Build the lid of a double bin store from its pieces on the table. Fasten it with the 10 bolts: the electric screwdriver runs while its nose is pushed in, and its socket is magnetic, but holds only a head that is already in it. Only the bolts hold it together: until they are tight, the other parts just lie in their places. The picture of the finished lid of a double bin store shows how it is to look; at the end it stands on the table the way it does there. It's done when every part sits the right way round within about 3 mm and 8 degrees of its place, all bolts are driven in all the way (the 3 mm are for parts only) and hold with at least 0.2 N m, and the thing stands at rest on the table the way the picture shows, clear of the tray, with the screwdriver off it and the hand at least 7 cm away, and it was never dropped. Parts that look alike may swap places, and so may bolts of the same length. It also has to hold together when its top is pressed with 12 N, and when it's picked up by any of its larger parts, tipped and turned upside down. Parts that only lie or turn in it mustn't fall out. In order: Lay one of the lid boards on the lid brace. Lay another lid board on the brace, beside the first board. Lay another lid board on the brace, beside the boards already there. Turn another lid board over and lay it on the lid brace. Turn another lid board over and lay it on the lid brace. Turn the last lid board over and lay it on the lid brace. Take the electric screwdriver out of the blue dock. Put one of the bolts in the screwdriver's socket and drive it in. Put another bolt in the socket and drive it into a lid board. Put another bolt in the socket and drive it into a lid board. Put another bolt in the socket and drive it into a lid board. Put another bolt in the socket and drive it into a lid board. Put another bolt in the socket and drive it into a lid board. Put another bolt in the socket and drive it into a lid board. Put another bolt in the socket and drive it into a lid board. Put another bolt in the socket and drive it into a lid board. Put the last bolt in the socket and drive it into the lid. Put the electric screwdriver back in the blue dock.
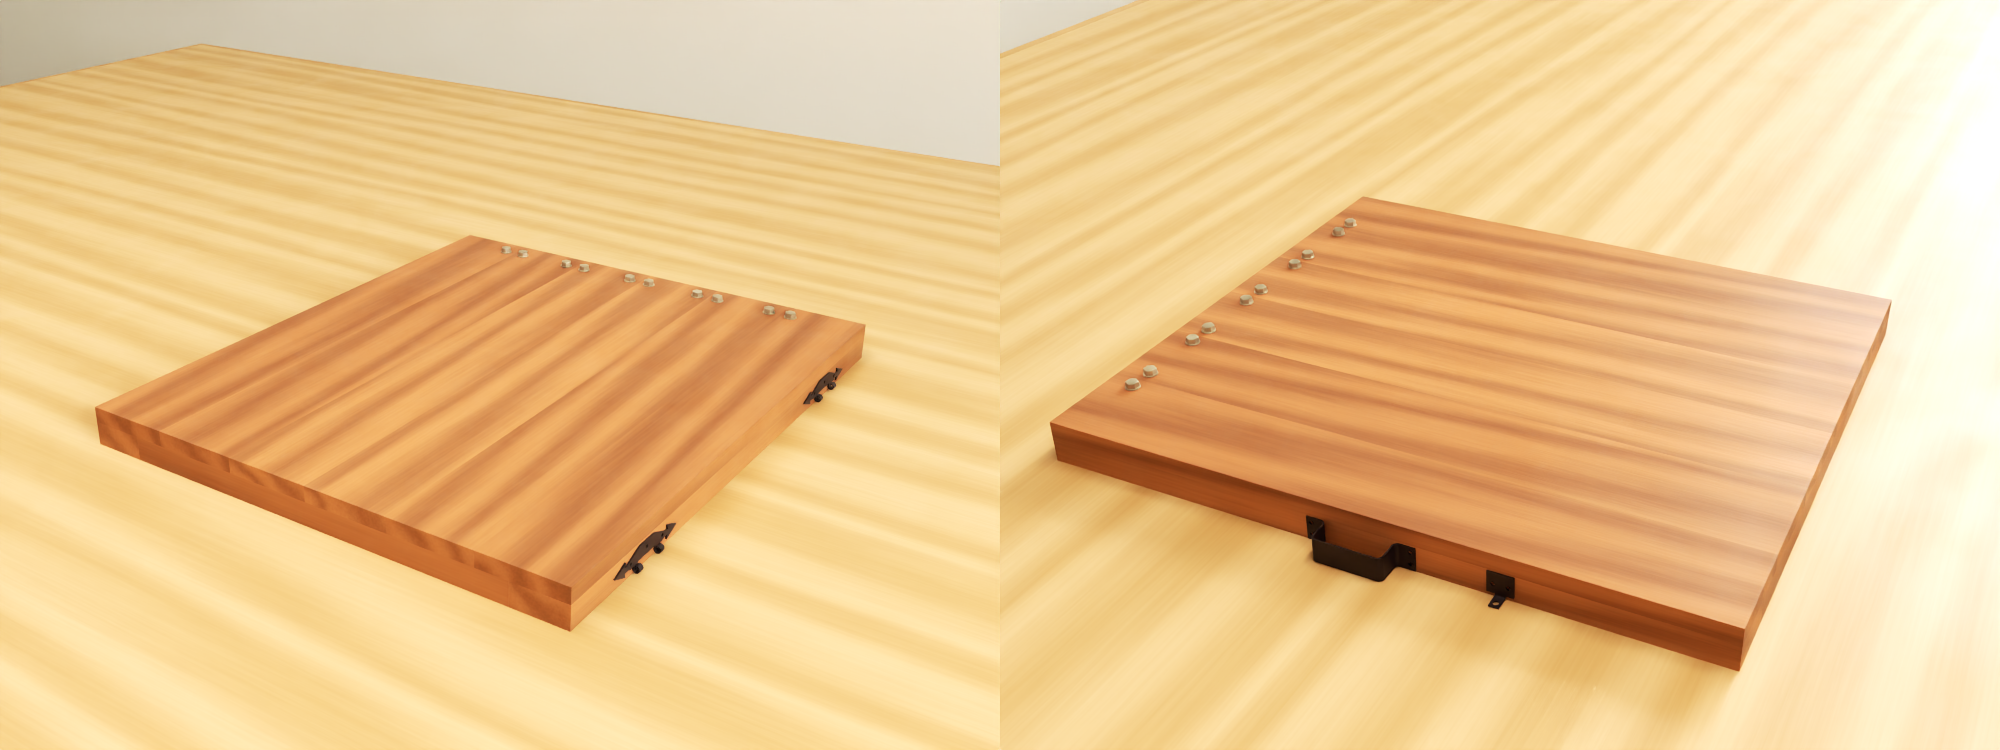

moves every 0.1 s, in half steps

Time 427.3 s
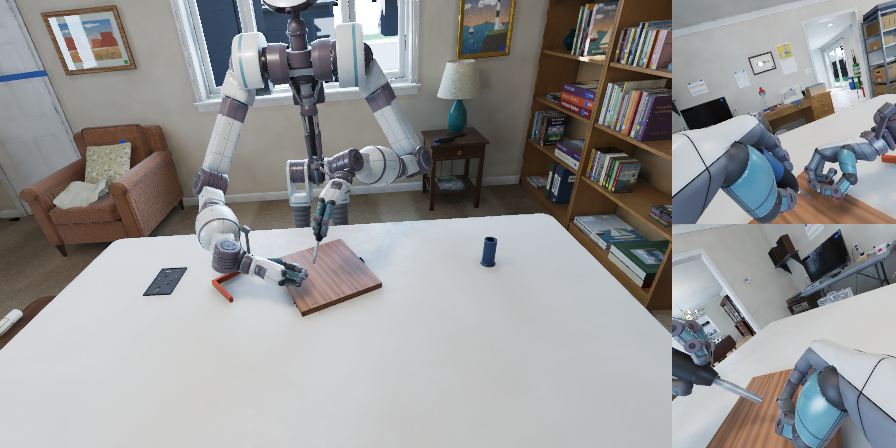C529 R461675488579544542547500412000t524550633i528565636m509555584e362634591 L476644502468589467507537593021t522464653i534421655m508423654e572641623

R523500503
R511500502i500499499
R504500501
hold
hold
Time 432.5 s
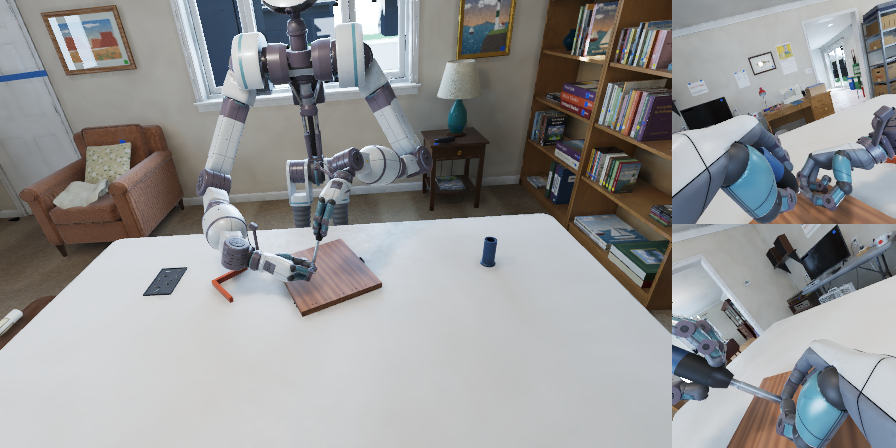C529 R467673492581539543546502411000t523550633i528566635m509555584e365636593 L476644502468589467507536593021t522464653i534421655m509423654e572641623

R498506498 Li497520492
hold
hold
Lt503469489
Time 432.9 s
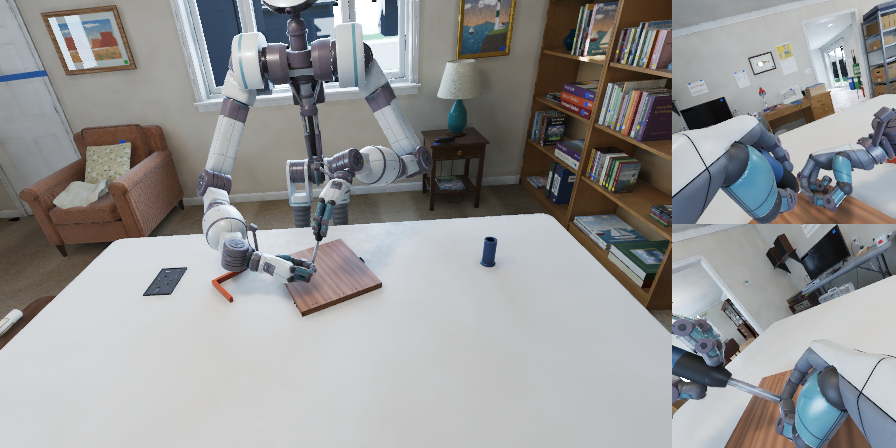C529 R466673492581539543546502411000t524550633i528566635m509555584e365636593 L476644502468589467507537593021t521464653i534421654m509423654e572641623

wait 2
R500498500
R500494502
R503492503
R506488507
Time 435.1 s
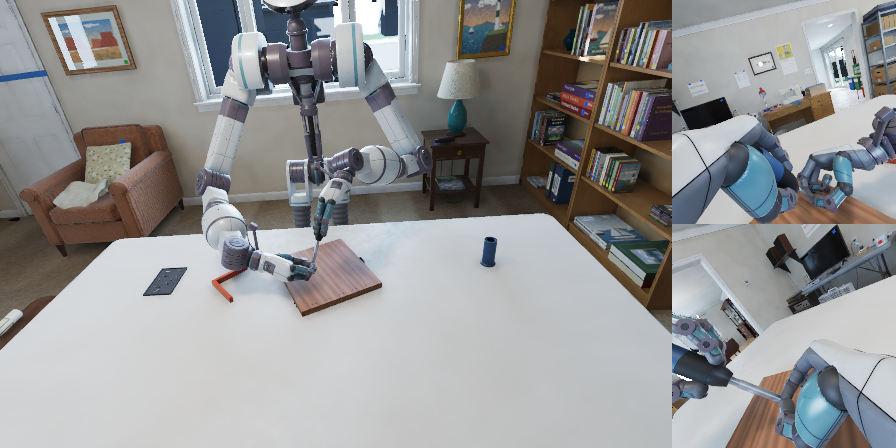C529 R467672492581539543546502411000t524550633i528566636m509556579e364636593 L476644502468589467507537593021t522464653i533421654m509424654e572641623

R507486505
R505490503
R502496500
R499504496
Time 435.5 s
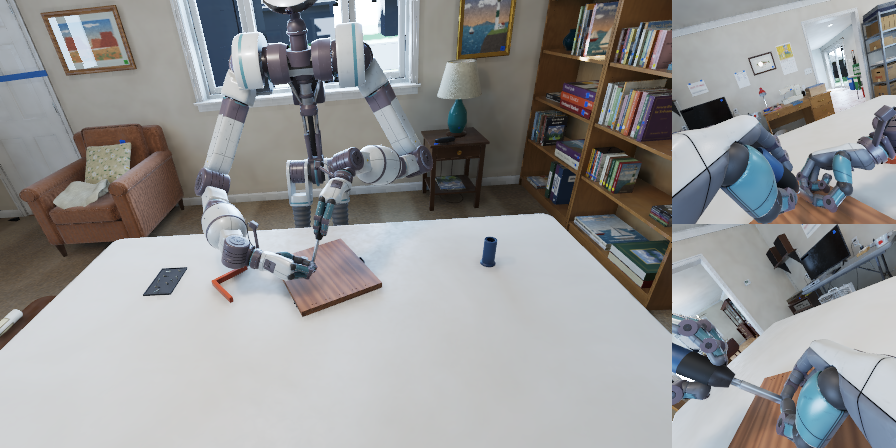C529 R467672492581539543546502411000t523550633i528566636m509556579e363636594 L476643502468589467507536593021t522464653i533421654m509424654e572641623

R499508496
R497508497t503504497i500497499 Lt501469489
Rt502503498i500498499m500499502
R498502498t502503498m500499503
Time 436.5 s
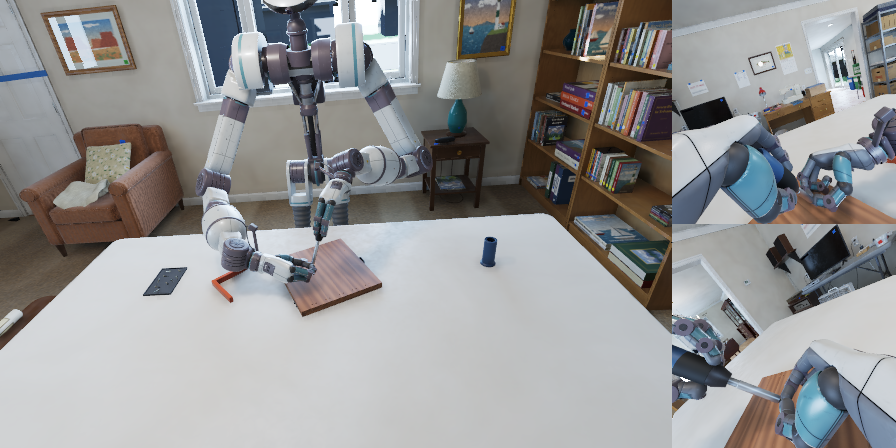C529 R466673492581539543546502411000t524550633i528566636m509555584e364636593 L476644502468589467507537593021t522464653i533421654m509424654e572641624

R503490503
R505486505
R508484507
R505488505
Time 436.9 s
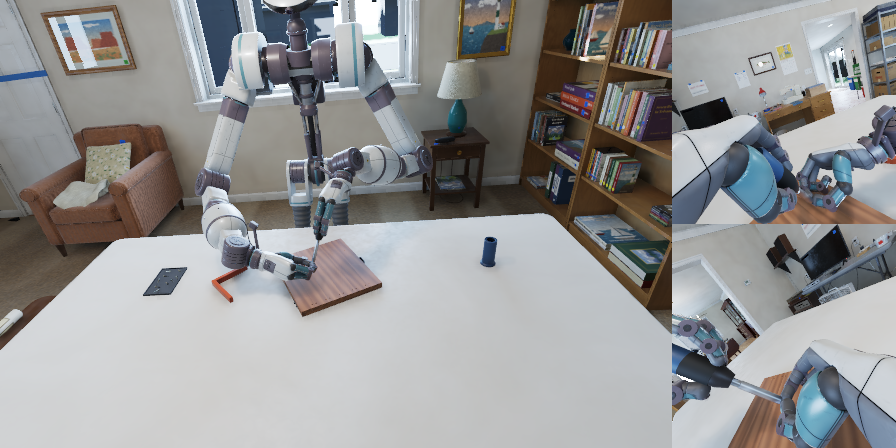C529 R467671493581540543546502411000t523550633i528566636m509555584e363636594 L476643502468589467507537593021t522464653i533421654m509424654e572641623

R502496500
R499504496
R499510494t504504498
R497512497i500497499m500500499
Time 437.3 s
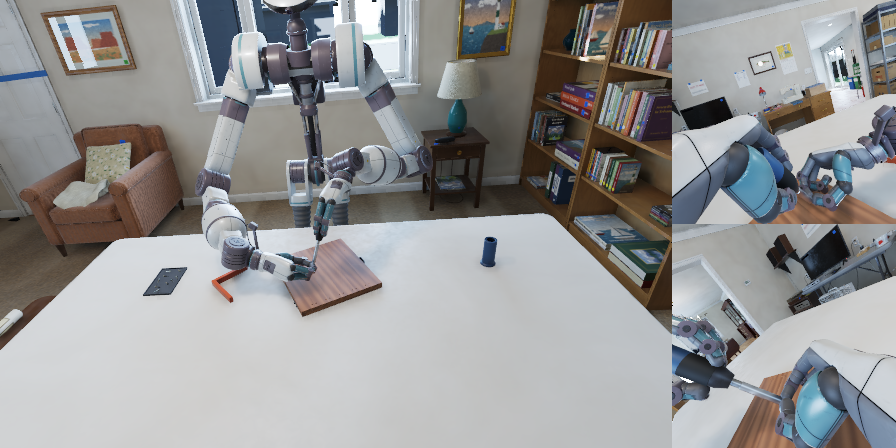C529 R467672492581539543546502411000t524550633i528566636m509555584e364636593 L476644502468589468507536593021t522464653i533421654m509424654e572641623

R498508498t502505497i501496498m500500498
hold
Rt501506497i501495498m500501497
Rt500506497 Lt501469489
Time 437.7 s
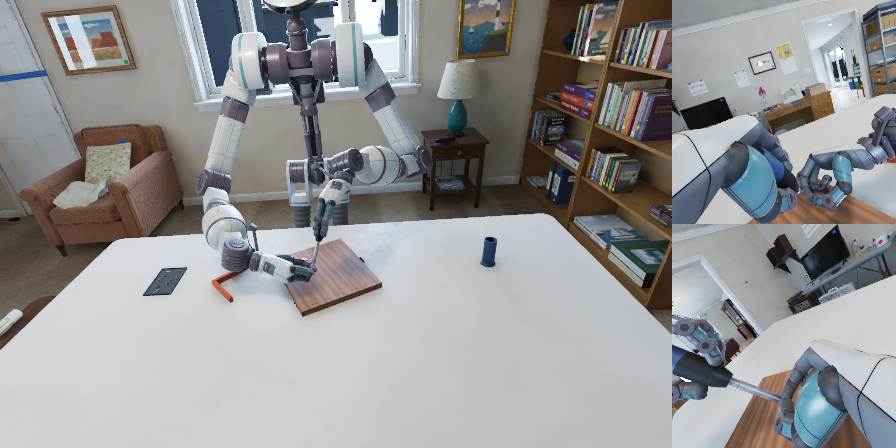C529 R467673492581539543546502411000t526550633i528566636m509555582e365636593 L476644502468589467507536593021t522464653i533421654m509424654e572641624

Rm500501498
hold
Rt500504498i500497499
Rt500501500i500499500
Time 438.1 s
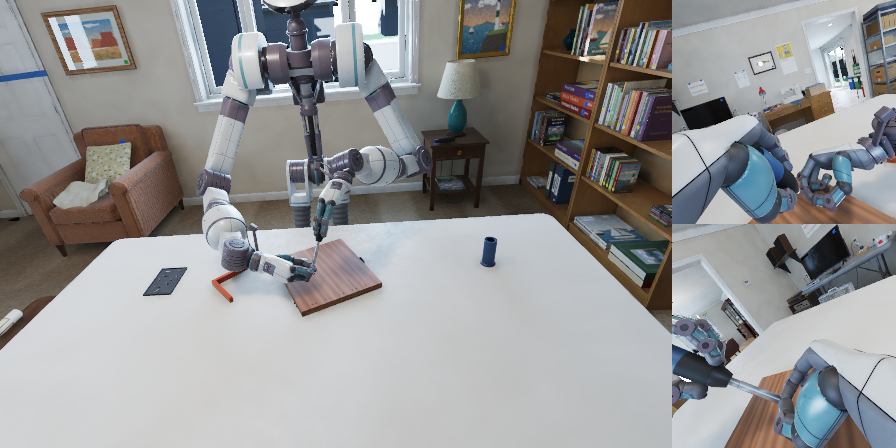C529 R467673492581539543546502411000t525550633i528565636m509556580e365636593 L476644502468589467507536593021t521464653i533421654m509423654e572641624

Rt500499500i500501500m500500501
hold
Rt500499500i500502500
Rt500498500
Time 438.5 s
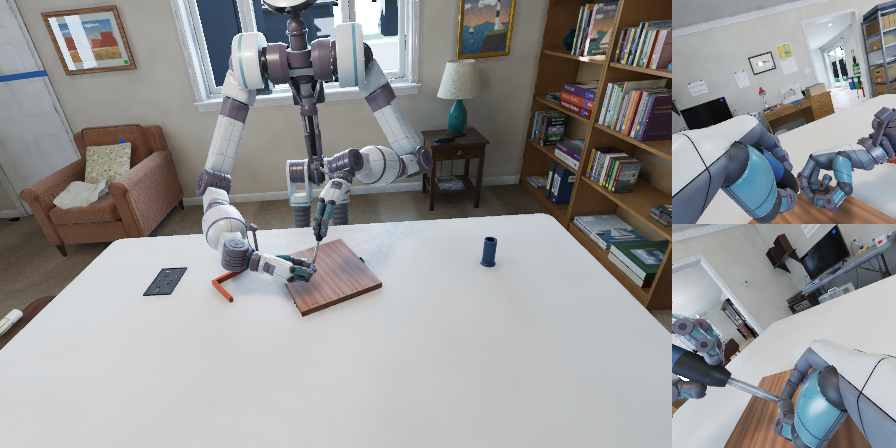C529 R466673492581539543546502411000t525549633i528567636m509556580e365636593 L476644502468589467507536593021t521464653i533421654m509423654e572641623

Rt500496500i499504500
Rt500497500
Rt500499500i500503500m500499501
Rm500499506
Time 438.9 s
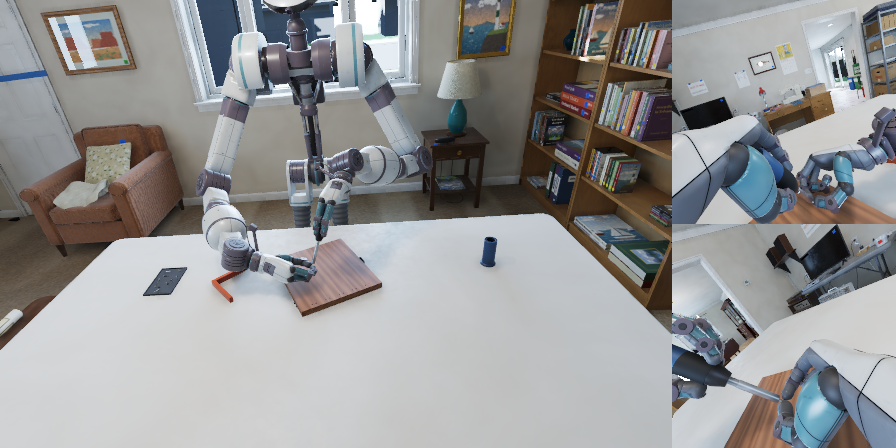C529 R466673492581539543546502411000t525546633i527571636m509556581e365636593 L476644502468589467507537593021t521464653i533421654m509423654e572641623

Rt499500500m500500507
R500502500m500500507 Lt503469489
R500504498i500500499m499499506
R497508497m499499505
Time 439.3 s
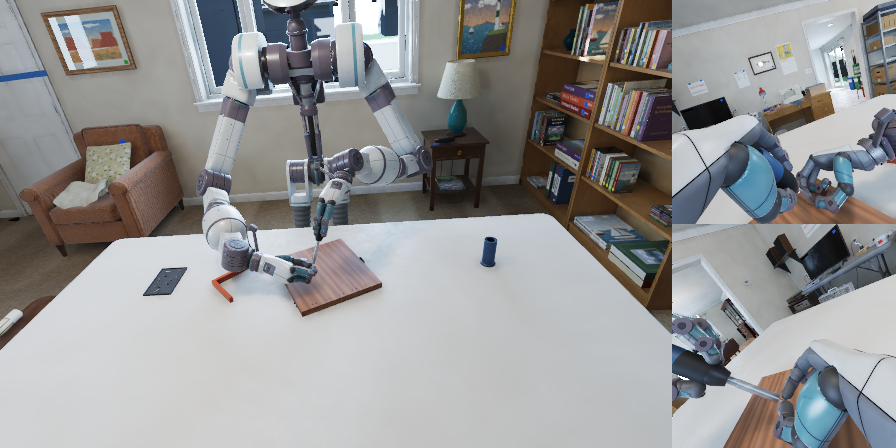C529 R466674492581539543546502411000t525546633i527571636m509555590e365636593 L476644502468589467507537593021t521464653i533421654m509423654e572641624

R493512495m500500503
R491512494
R486508491
R481502488
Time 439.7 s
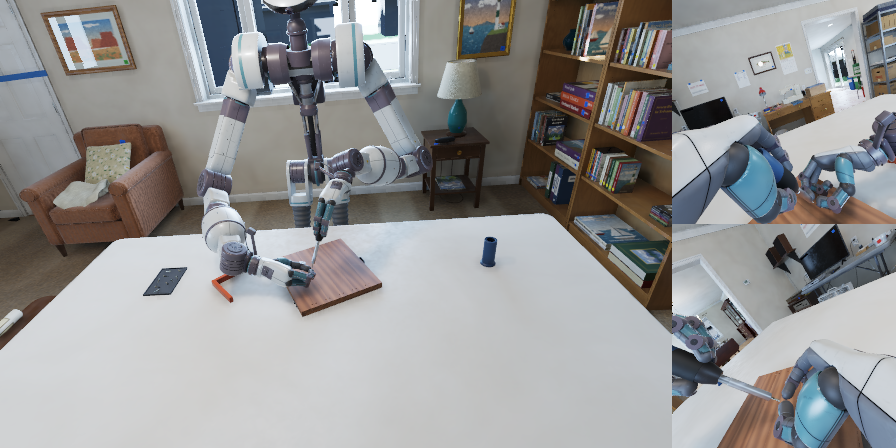C529 R464676490581539543546502411000t524546633i527571635m509554593e366636592 L476644502468589467507537593021t521464653i533421654m509423654e572641624

R481500488
R489498494
hold
hold
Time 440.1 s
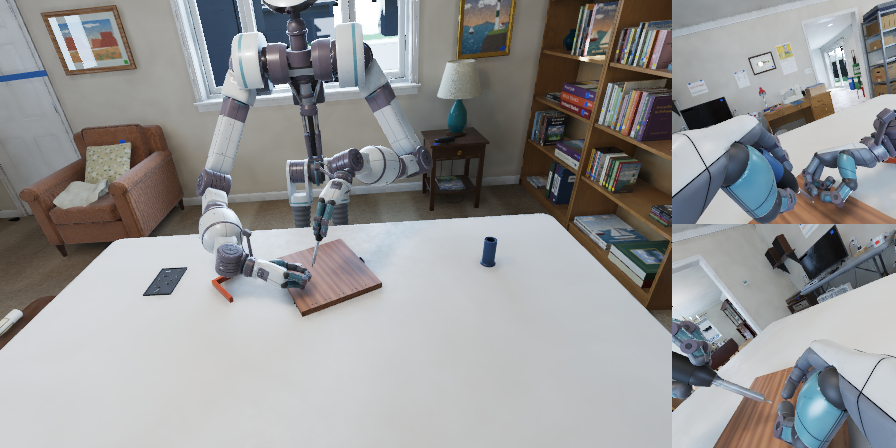C529 R462676489581539543546502411000t524546633i527571635m509554593e365636592 L476644502468589467507537593021t521464653i533421654m509423654e572641624

hold
hold
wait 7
Li498519493
hold
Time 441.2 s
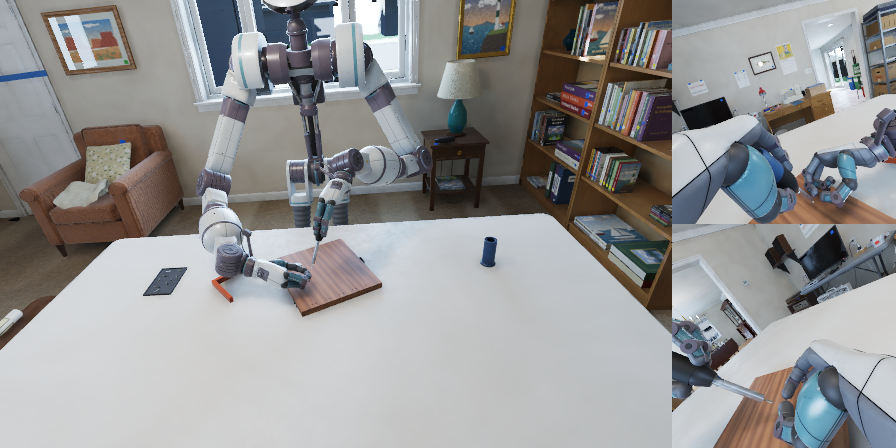C529 R462676489581539543546502411000t524546633i527571635m509554593e365636592 L476644502468589467507537593021t521464653i533421654m509423654e572641624

hold
Li497519493
hold
hold
hold
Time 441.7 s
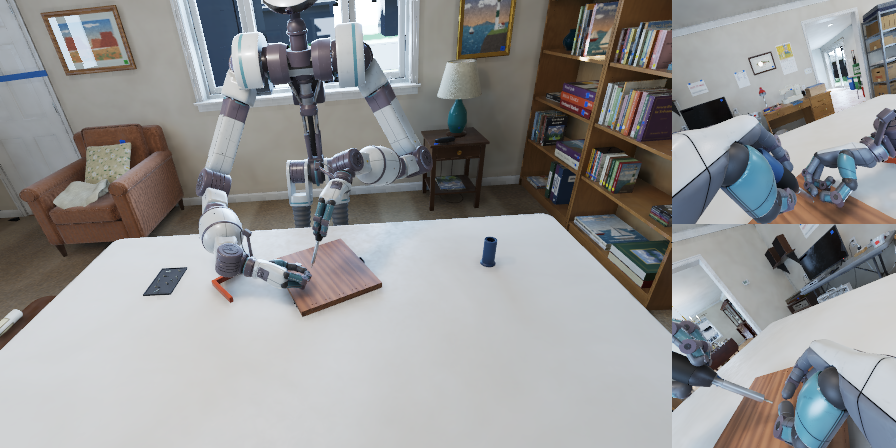C529 R462676489581539543546502411000t524546633i527571635m509554593e365636592 L476644502468589467507537593021t521464653i534421654m509423654e572641624

hold
hold
hold
hold
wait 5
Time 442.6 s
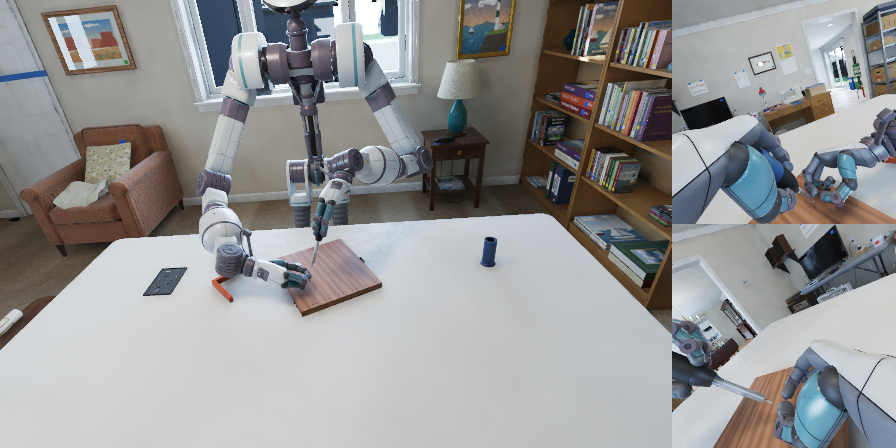C529 R462676489581539543546502411000t524546633i527571635m509554593e365636592 L476644502468589467507537593021t521464653i534421654m509423654e572641624

Lt504469489
hold
hold
Lt503469489
hold
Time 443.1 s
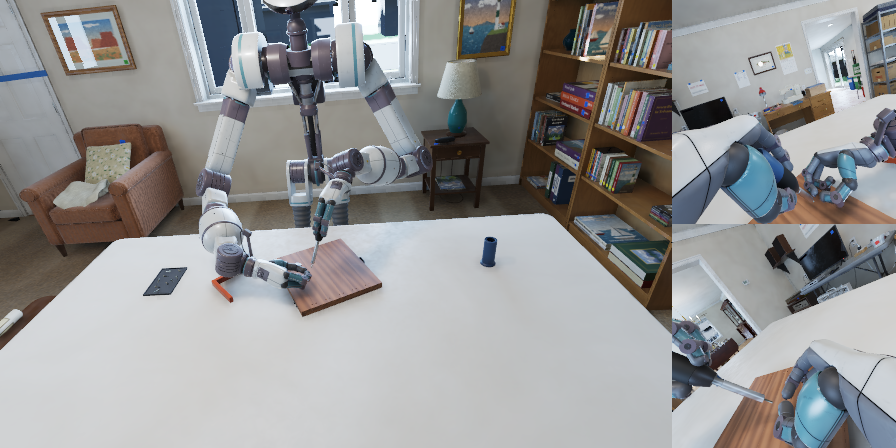C529 R462676489581539543546502411000t524546633i527571635m509554593e365636592 L476644502468589467507537593021t522464653i534421654m509423654e572641624

hold
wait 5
Rt500499500
R500500498t500498500i500502500 L504496499
R501500496500498500500 L508494498
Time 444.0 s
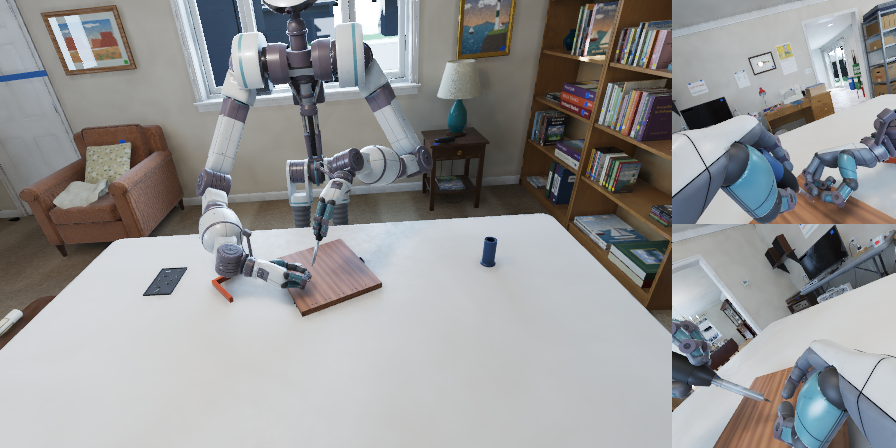C529 R462676488581539543546502411000t524544633i527572635m509554593e365636591 L476644502468589467507537593021t522464653i534421654m509423654e572641623

R507500492498496502500 L521488493503502497500
R512500489497494505500 L536484486509502492500
R520498488496490509500 L551480473512502487500
R528500488494484511500 L564482462517504484500
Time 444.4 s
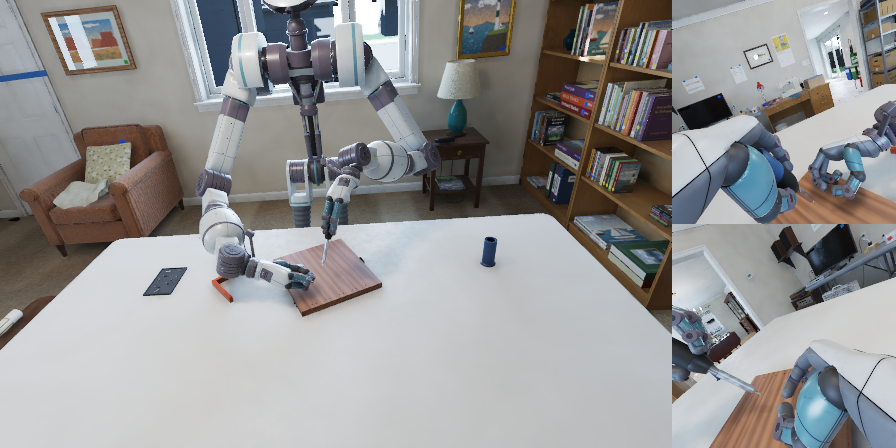C529 R465676486576544547552502415000t524544633i527573635m509555593e367634587 L485641498474593474511530595021t522464653i534421654m509423654e578636617

R534500489490482512500 L574486454521506481500
R539500490489480515500 L581492446522506477500
R542500493489478517500 L581502446522504477500
R543498493487478515500 L575512447520504479500
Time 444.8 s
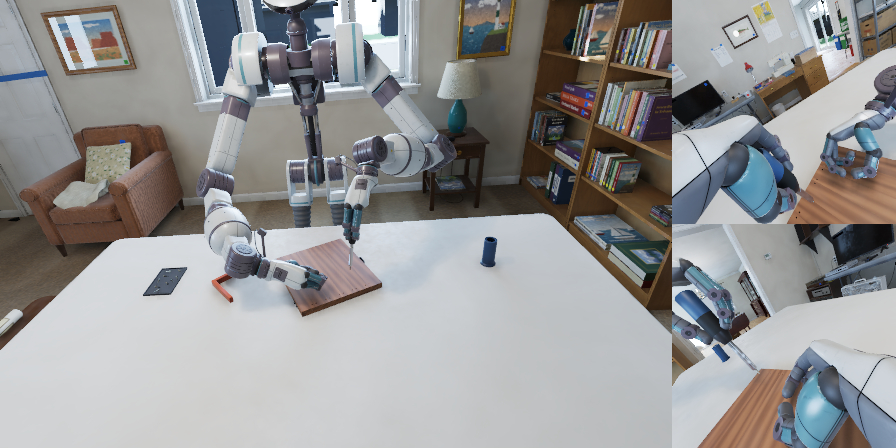C529 R473677485563555554564502423000t524544633i527573635m509555593e373630576 L503641487489599490518512598021t522464653i534421654m509423654e589625601

R542502493484480514500e523480454 L562520456517504482500
R542502497486480513500 L548522465513504485500
R542500497484478514500 L532520479508502490500
R542502497484478514500 L516514488505502495500
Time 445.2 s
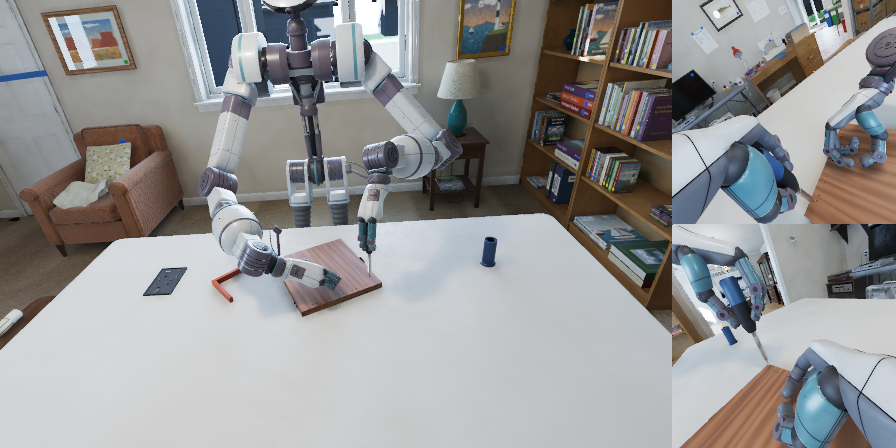C529 R482678484548567556576500435000t524544633i527573635m509555593e379626567 L513646481498600499521501598021t522464653i534421654m509423654e591620593

R540506498486480511500 L507508496
R536510496486482511500
R532510497488486509500
R524510499491488506500
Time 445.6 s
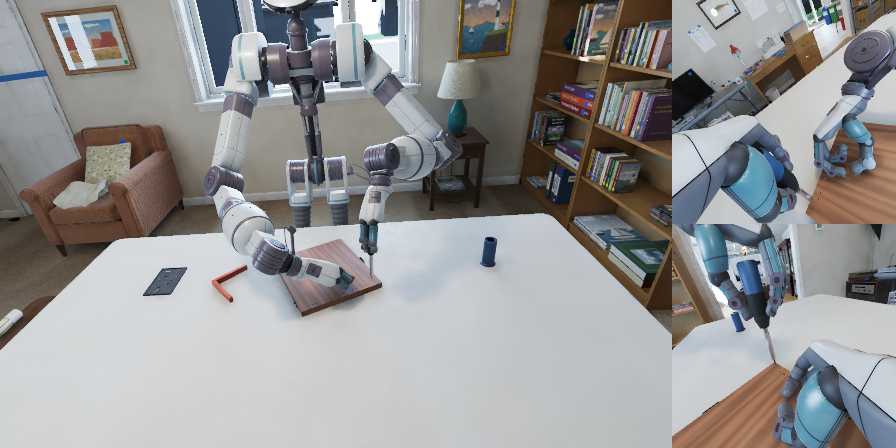C529 R489680483537575555583500445000t524544633i527573635m509555593e386623560 L513647481499600500521500598021t522464653i534421654m509423654e592619593

R516510501495492503500
R510506500
R504504501
hold
